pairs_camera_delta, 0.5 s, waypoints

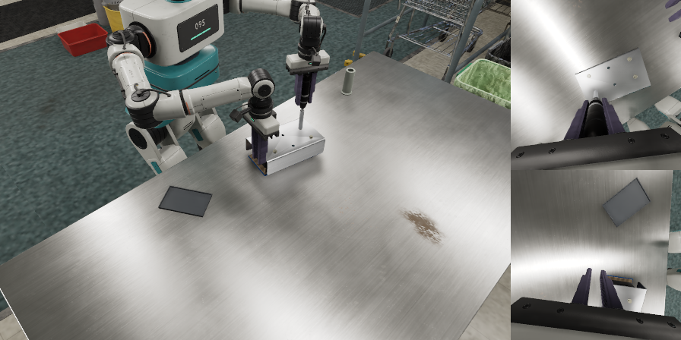R 12 -40 1223, -1 71 70, -51 -61 61, 20. L 163 -238 1370, -1 71 70, -96 20 -21, 30. Base. Camera 1745, 1 -71 -70

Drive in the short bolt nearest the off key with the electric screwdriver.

R: position x=+0 y=+1 z=+1 | L: position x=+0 y=+1 z=+2 rotation rx=+0.2 ry=+0.0 rz=+0.1 grip=-16 | base forward=+0 left=+0 turn_left=+0.0
